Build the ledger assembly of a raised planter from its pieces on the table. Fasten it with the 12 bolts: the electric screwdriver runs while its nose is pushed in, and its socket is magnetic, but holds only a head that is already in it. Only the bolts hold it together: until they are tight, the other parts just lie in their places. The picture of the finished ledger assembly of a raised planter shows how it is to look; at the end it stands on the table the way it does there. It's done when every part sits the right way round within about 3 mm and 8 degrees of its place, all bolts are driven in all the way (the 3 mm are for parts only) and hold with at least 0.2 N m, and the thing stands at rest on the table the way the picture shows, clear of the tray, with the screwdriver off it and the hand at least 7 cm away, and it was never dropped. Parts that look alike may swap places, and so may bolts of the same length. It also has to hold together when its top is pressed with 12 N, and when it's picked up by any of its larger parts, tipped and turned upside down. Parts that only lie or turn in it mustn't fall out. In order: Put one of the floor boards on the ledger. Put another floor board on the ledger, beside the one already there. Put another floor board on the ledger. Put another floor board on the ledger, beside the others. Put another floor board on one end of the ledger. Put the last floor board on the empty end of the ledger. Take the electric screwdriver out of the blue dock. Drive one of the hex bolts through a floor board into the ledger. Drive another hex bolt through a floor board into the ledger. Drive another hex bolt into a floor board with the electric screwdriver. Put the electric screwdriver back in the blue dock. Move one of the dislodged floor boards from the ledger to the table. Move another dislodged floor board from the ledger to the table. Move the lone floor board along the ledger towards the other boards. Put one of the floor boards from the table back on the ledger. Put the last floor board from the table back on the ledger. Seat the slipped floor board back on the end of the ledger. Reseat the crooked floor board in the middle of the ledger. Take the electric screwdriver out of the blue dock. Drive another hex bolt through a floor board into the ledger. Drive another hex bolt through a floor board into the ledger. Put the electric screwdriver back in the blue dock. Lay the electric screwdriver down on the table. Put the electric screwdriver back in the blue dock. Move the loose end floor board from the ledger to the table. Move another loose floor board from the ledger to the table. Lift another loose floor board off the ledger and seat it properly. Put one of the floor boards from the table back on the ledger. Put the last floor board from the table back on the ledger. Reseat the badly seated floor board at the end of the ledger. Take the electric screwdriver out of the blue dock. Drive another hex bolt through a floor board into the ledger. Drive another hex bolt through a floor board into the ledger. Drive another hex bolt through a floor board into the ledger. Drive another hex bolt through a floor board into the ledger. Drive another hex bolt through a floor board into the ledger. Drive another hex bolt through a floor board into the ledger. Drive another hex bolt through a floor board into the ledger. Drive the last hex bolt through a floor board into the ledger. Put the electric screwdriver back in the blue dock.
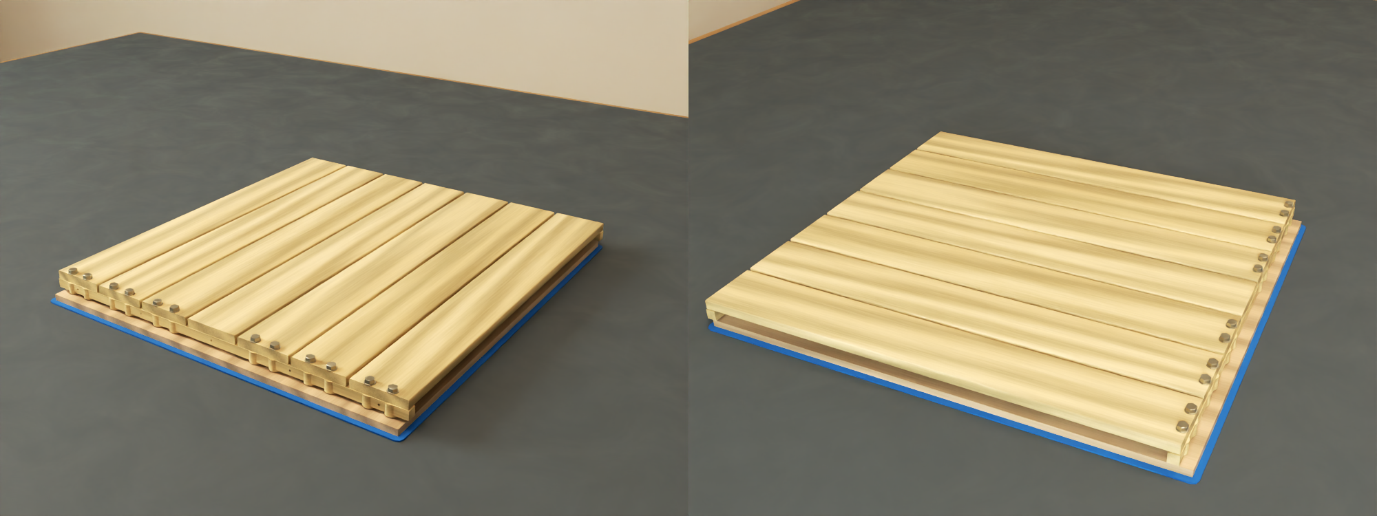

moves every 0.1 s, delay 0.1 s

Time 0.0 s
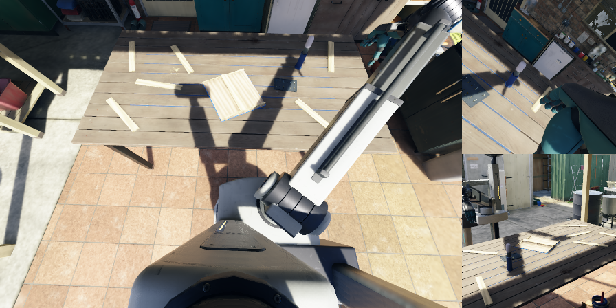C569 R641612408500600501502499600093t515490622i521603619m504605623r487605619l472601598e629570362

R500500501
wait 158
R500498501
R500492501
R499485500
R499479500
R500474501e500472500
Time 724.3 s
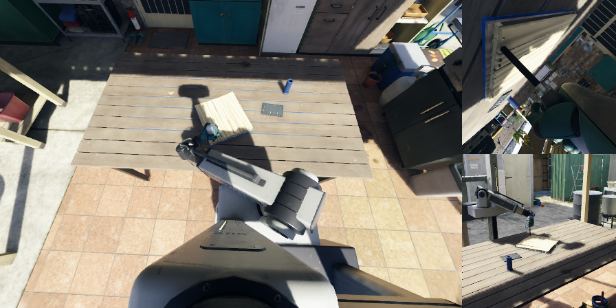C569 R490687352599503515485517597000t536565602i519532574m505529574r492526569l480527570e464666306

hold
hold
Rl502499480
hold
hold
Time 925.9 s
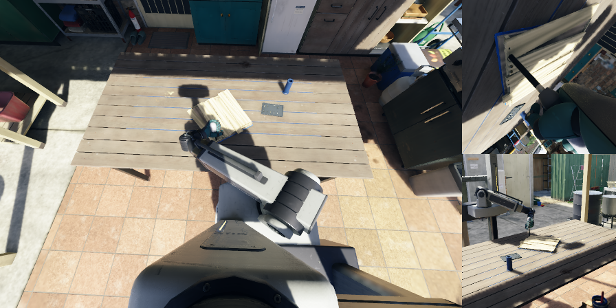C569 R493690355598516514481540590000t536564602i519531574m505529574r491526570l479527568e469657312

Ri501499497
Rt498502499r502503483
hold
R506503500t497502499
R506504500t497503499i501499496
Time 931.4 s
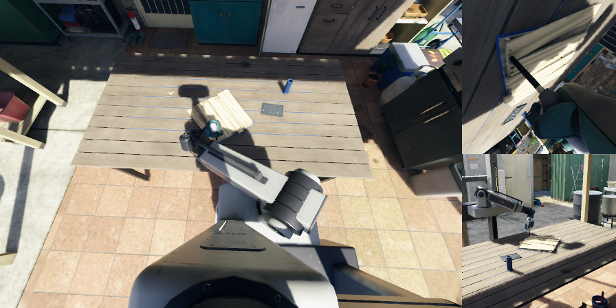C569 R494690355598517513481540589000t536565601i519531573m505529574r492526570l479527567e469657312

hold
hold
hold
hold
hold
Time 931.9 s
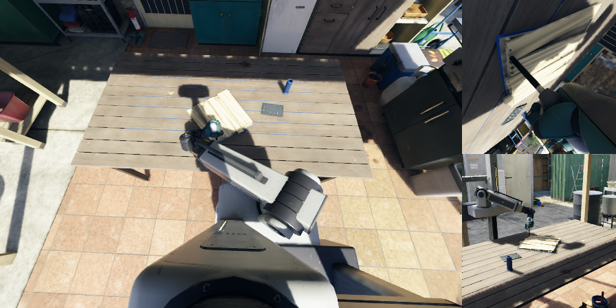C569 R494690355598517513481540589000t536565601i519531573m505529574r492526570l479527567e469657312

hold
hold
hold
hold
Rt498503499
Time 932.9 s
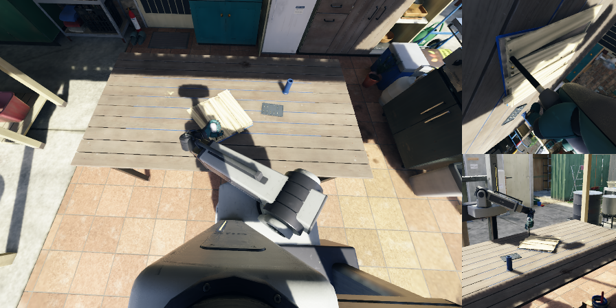C569 R494690355598517513481540589000t536565602i519531573m505529574r492526570l479527567e470657312

Rt498504498
Rl502501484
hold
Ri501500495
Rl503502484
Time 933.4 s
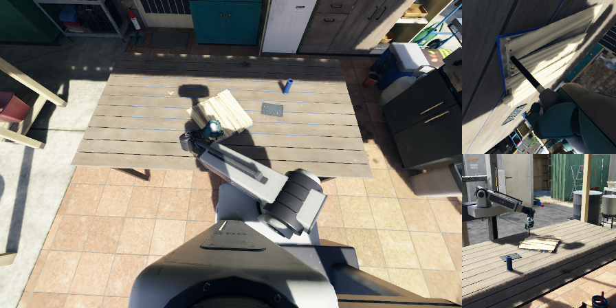C569 R494690355598517513481540589000t536565602i519531573m505529574r492526570l479527567e470657312

hold
Ri501499495
hold
Rt498504497
Rr500504485
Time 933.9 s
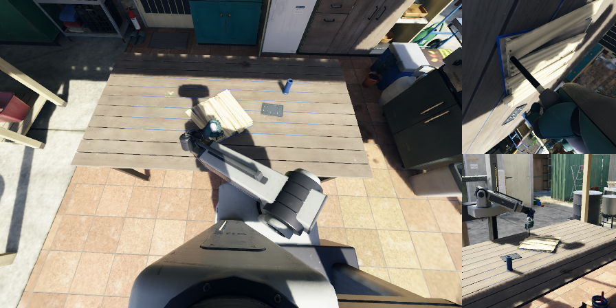C569 R494690355598517513481540589000t536565602i519532573m505529574r492526570l479527567e470657312

Rl504501484
Rt498503498
hold
hold
hold
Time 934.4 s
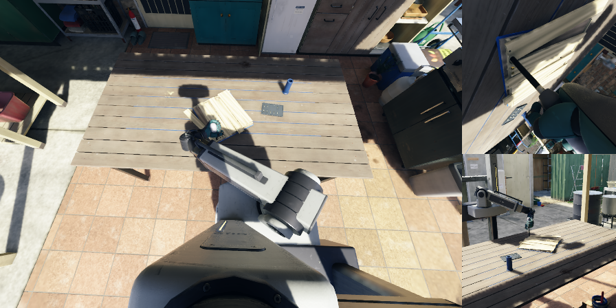C569 R494690355598517513481540589000t536566601i519532573m505529574r492526570l479527567e470657312

Rt498502499i501498495
Rr500503484
hold
hold
Rt498503499
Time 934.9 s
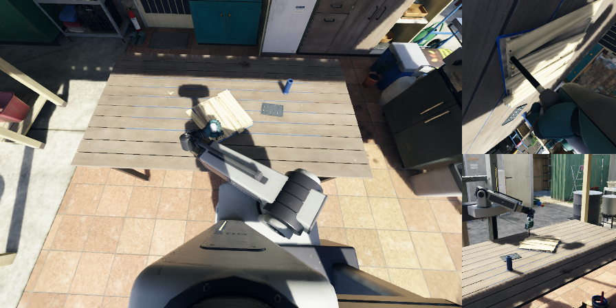C569 R494690355598518513481540589000t536565601i519531574m505529574r491526570l479527567e470657312

hold
hold
hold
hold
Rr500503483
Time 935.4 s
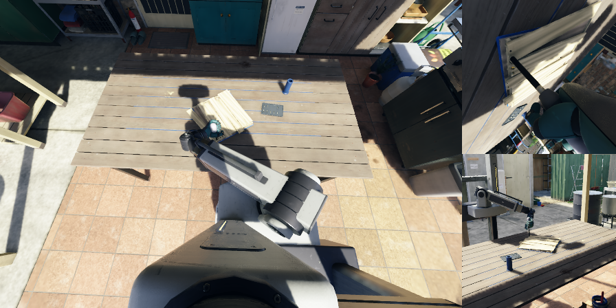C569 R494690355598518513481540589000t536565602i519531574m505529574r491526570l479527567e470656312

hold
hold
Rt499503499
hold
Ri500499495
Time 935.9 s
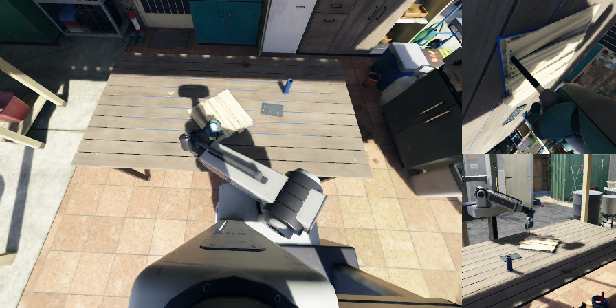C569 R494690355598518513481540589000t537565602i519531574m505529574r491526569l479527567e470656312

hold
Rt498504498
hold
hold
Rt498504497
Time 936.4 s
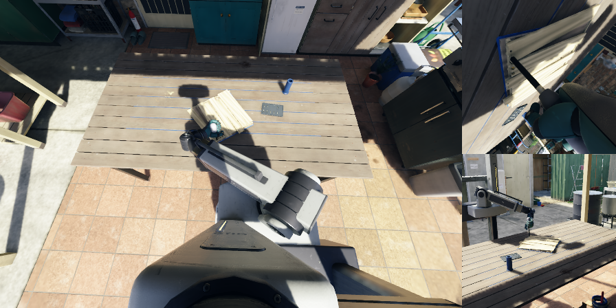C569 R494690355598518513481541589000t537565602i519531573m505529574r491526569l479527567e470656312

Rl504502484
hold
Rt498504498r501503483
Ri501500495
hold
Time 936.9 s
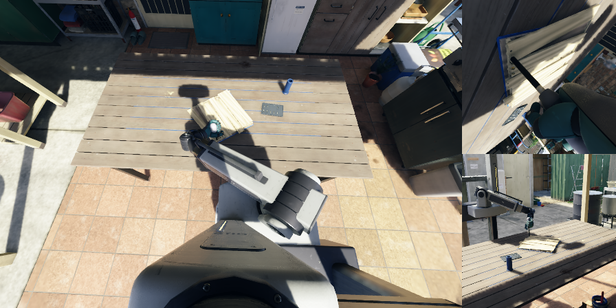C569 R494690355598518513481541589000t537565601i519531573m505529574r492526569l479528566e470656312

hold
hold
Rr500503482
hold
hold
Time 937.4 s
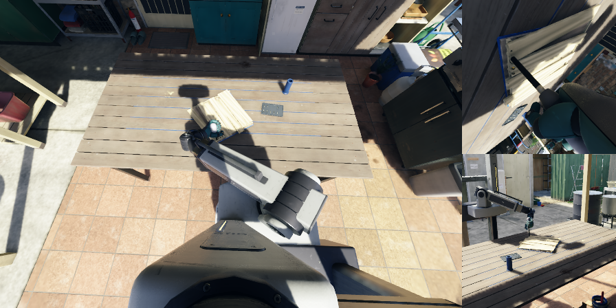C569 R494690355598518513480541589000t537565601i519532573m505529574r492526569l479528566e470656312

Rl503501484
hold
Ri501499496
hold
hold
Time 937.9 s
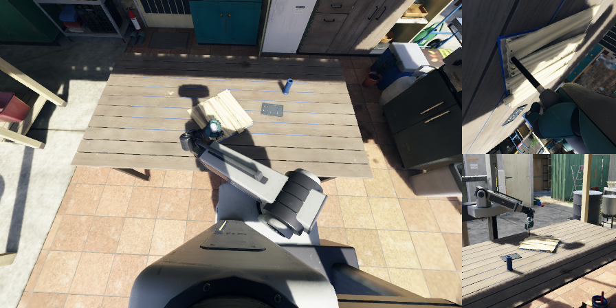C569 R494690355597518513480541589000t537565601i519532573m505529574r492526569l479528566e470656312

hold
hold
hold
Ri500499496
hold
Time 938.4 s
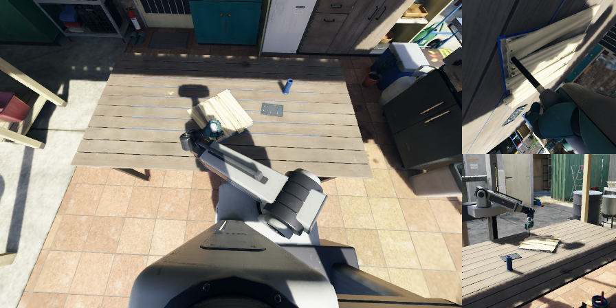C569 R494690355597518513480541589000t537565601i519532573m505529574r492526569l479528566e470656312

Rt497503498
hold
Rl503501484
hold
hold
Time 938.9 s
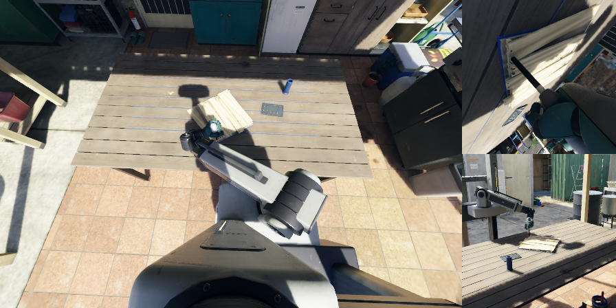C569 R494690355597518513480541589000t536565601i519532573m505529574r492526569l479528566e470656312

hold
hold
Ri501498496
hold
Rt498504499
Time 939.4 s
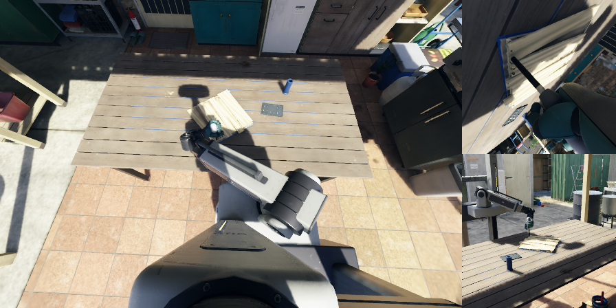C569 R494690355597519513480541589000t536565601i519531573m505529574r492526569l479528566e470656312

hold
Rl504501483
Ri501499496
hold
hold
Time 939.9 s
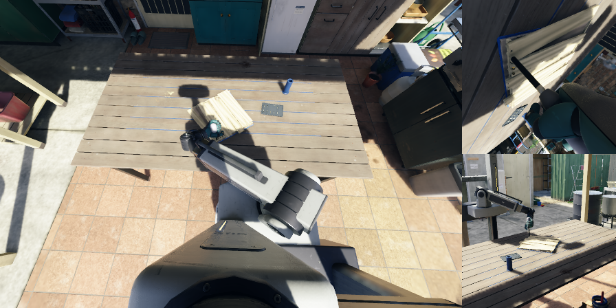C569 R494690355597519513480541589000t536564603i519531573m505529574r492526569l479528566e470656312

Rt498505497
hold
hold
Rt498505496i500500496
hold
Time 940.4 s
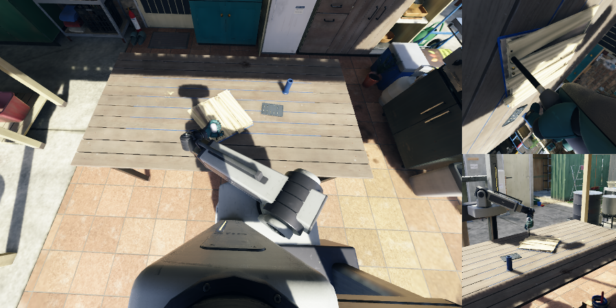C569 R494690355597519513480541589000t537565602i519531573m505529574r492526569l479528566e470656312

hold
Rt498505497
hold
hold
hold
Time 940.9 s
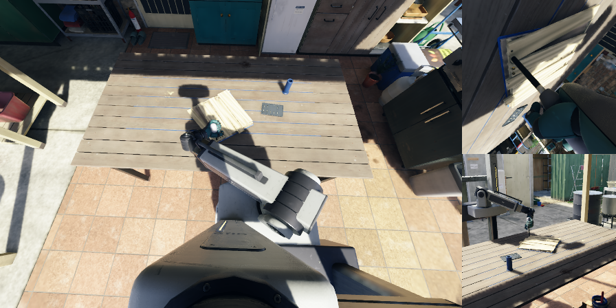C569 R494690355597519514480541589000t537566601i519532573m505529574r492526569l479528566e470656312

hold
Rt498505498
hold
Ri501499497
hold
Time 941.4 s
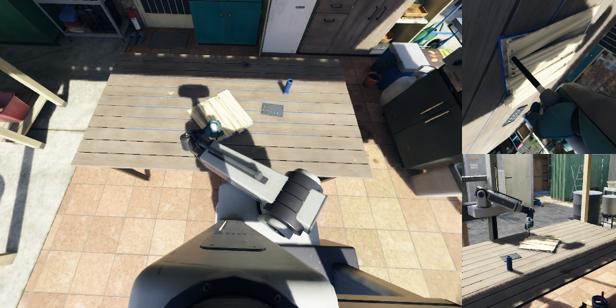C569 R494690355597519514480541589000t537565601i519532573m505529574r492526569l479528566e470656312

hold
Rt497505498
hold
hold
Rt497505497
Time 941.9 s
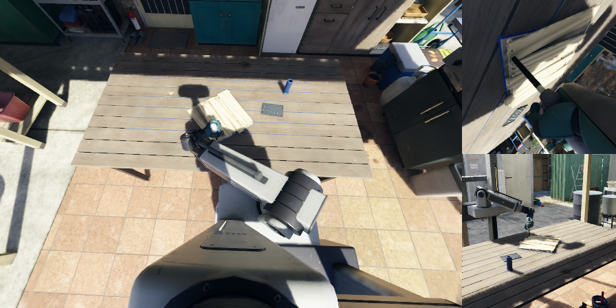C569 R494690355597519514480541589000t537565602i519531573m505529574r492526569l479528566e470656312

hold
Rt497505496
hold
hold
hold
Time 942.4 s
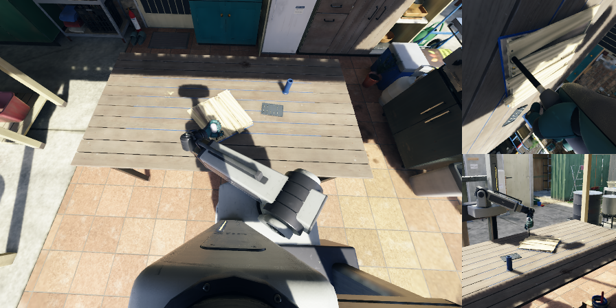C569 R494690355597519514480541589000t536566601i519531573m505529574r492526569l479528565e470656312

Rr501503483
hold
hold
Rt498504498
Rr500503483
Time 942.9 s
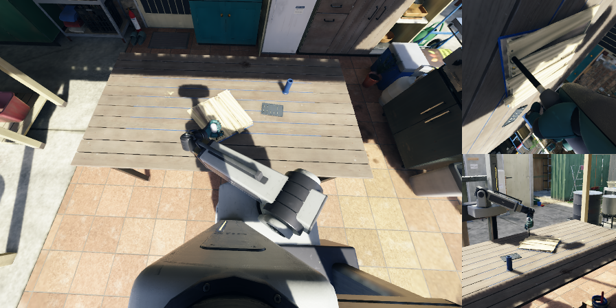C569 R490687358597519514480541589000t536566601i519531573m505529574r492526569l479528565e466653315

hold
hold
hold
hold
hold
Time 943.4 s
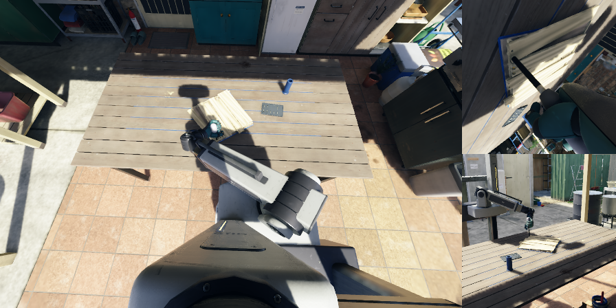C569 R490687358597519514480541589000t537565601i519531573m505529574r492526569l479528565e466653315

Ri500499497
Rl503501484
hold
hold
R501501502
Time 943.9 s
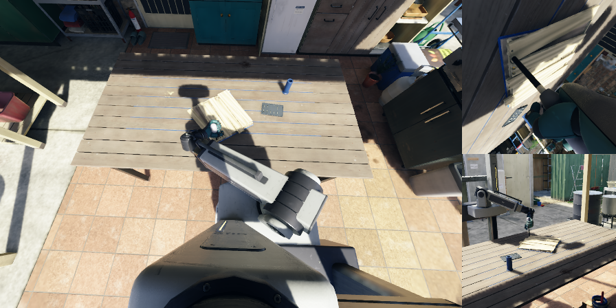C569 R490687358597519514479541589000t537565601i519531573m505529574r492526569l479528565e466653315

R500500502502501499500
R499499503502501498500
R498499503502501498500
R497499503502501498500t498505498
hold
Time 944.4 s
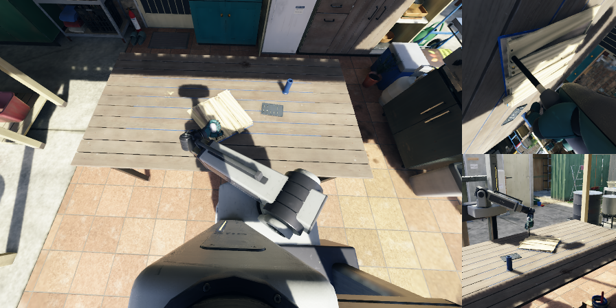C569 R489686359598517514480542588000t537565601i519531573m505529574r492526569l479528565e464653316

hold
R500500502
hold
hold
hold
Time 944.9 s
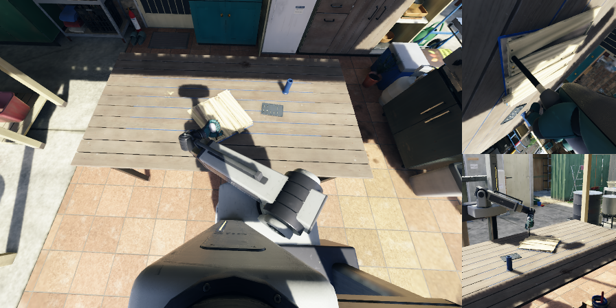C569 R489686359598515514481543588000t537565602i519531573m505529574r492526569l479528565e464653316

Rl504502484
Ri501500498r501503484
hold
hold
Rr500503484
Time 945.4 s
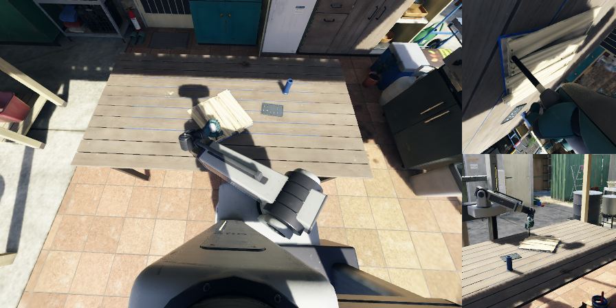C569 R489686359598515514481543588000t537565602i519532574m505529574r492526569l479528565e464653316

R501500502502501501500t497506497
hold
Ri500499497l503501484
R500499502
hold
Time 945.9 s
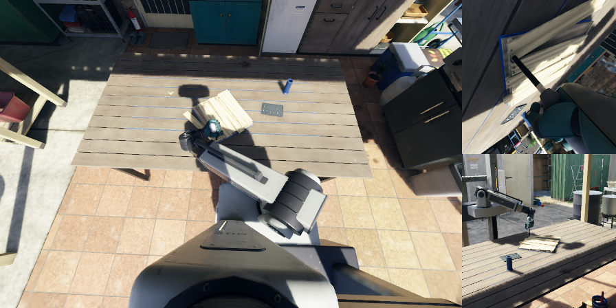C569 R489686358598516514481543588000t537566602i519532574m505529574r492526569l479528565e464653316

hold
hold
hold
hold
hold
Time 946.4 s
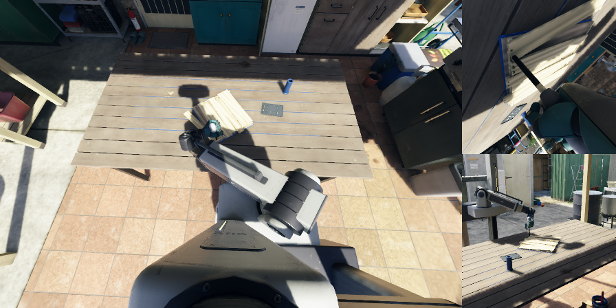C569 R489686358598515514481543588000t537566602i519532573m505529574r492526569l479528565e464653315

Ri501498498
R501500502
hold
R501500501502501502500
R502500501t497505497i500499497
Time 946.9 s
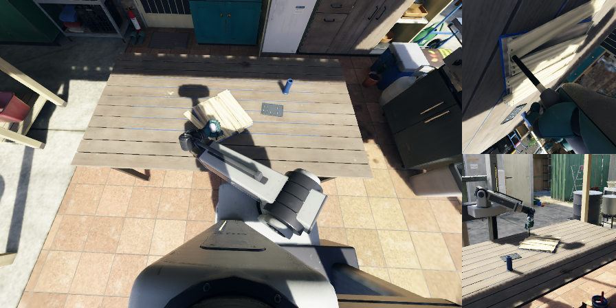C569 R489686358598516514481543588000t537565602i519531574m505529574r492526569l479528565e465653315

hold
hold
hold
R501499501501501501500
hold
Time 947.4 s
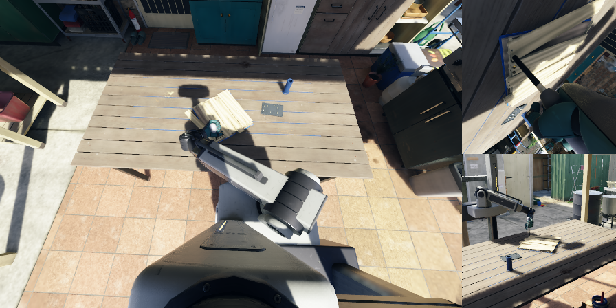C569 R494689355598516514480543588000t537566602i519531574m505529574r492526569l479528565e469656312

Rt498504497r499503484
hold
hold
hold
hold
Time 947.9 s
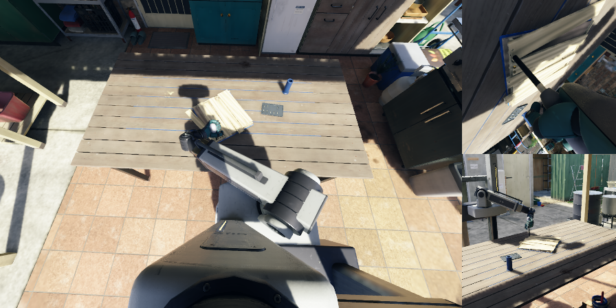C569 R494689355598516513481543588000t537566601i519531574m505529574r491526569l479528565e469656312

Rt497504499
R500500501
Rr500503484
hold
hold
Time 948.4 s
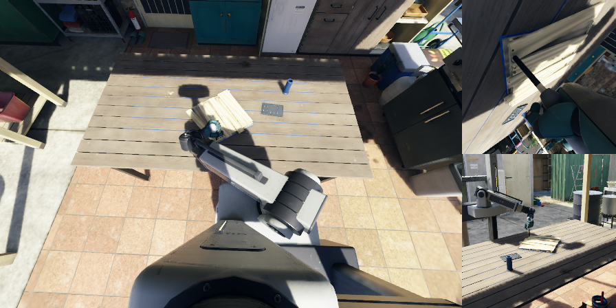C569 R494689355598517513481543588000t536565602i519531574m505529574r492526569l479528565e469656312

hold
hold
Ri501500497
hold
hold
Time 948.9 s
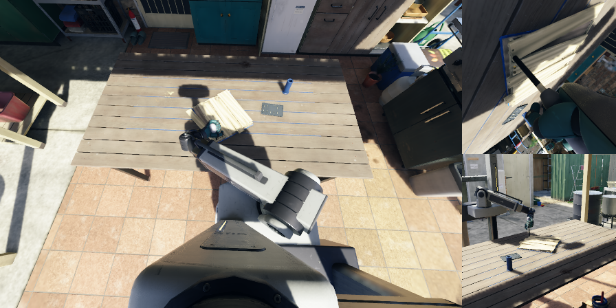C569 R489686358598517513481543588000t536565602i519532573m505529574r492526569l479528565e465652315

Rt498504497
hold
hold
Ri500499498
R501499500
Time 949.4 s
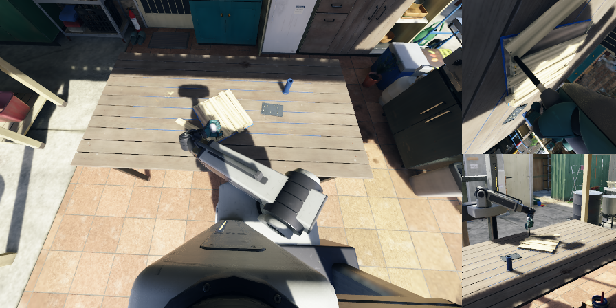C569 R493690355598517513481543589000t536566601i519532573m505529574r492526569l479528565e469656312

R501499500502500501500t498502499i500498498
hold
hold
hold
Ri501499497
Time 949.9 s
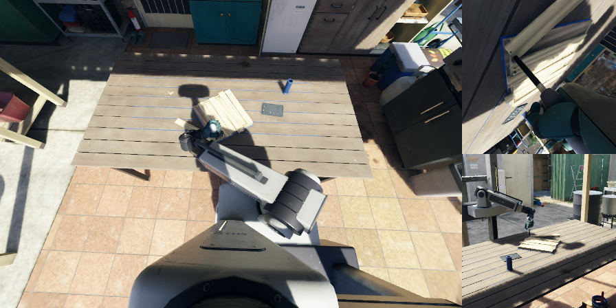C569 R494689354598517513481542589000t537565601i519531574m505529574r492526569l479528565e469656312

hold
hold
hold
hold
hold
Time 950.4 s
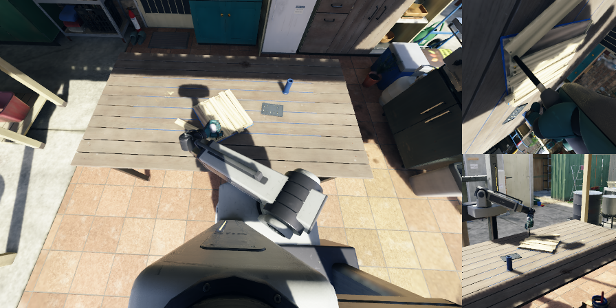C569 R494690354598517513481542589000t537565601i519531574m505529574r492526569l479528565e469656312

hold
Rt497503499
hold
hold
hold
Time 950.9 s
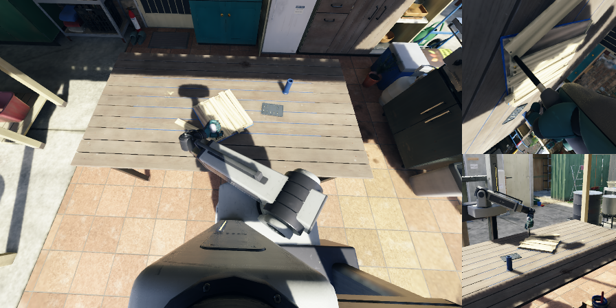C569 R494690354598517513481542589000t536565602i519531574m505529574r492526569l479528565e469656312

hold
hold
hold
Rt498503499
hold
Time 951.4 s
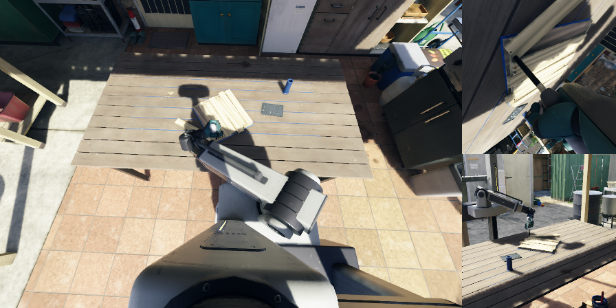C569 R494690354598517513481542589000t536565602i519531574m505529574r492526569l479528565e469656312

Ri500500497
hold
hold
Rr500502483
hold
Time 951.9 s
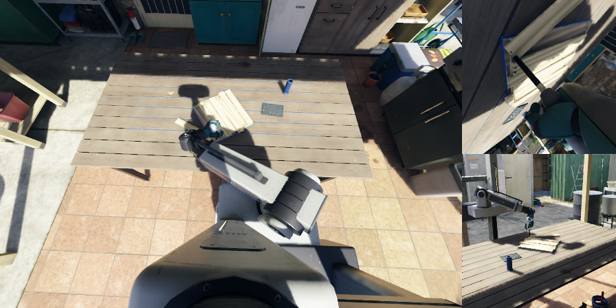C569 R494690354598517513481542589000t537565602i519532573m505529574r492526569l479528565e469656312

hold
Ri500499498
Rt498504498
hold
hold
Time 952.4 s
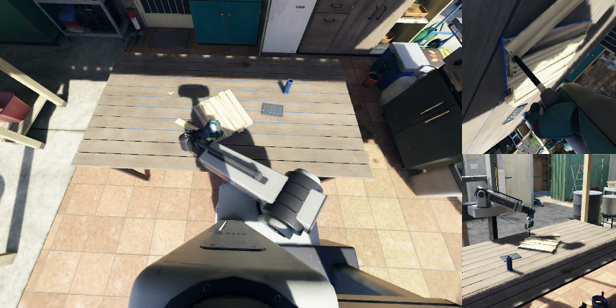C569 R494690354598517513481542589000t537565602i519532573m505529574r492526568l479528565e469656312

hold
hold
Ri501499498
Rt497504497
Rr501503484
